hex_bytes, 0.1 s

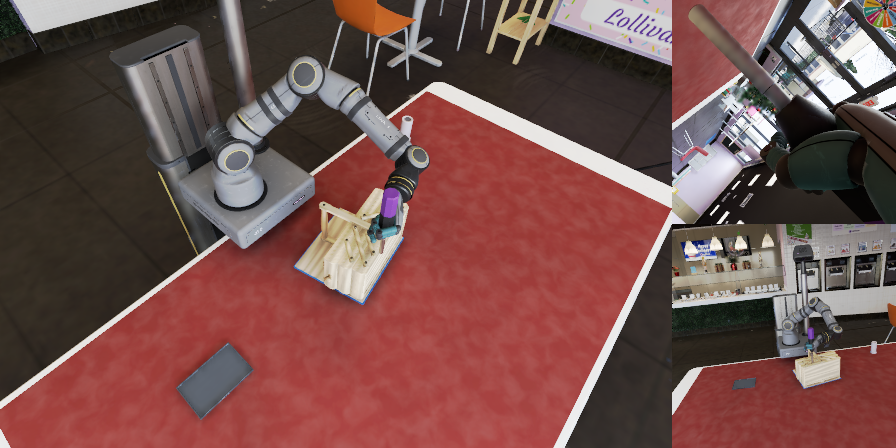R 70 669 497, -88 9 -46, 47 7 -88, 0, tips 30 55 86, 16 29 61, 5 28 60. Base. Camera 946, 1 79 61, 100 -1 0

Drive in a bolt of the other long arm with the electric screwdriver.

7F8806850800800800FFF800800800800800800800800800800800800
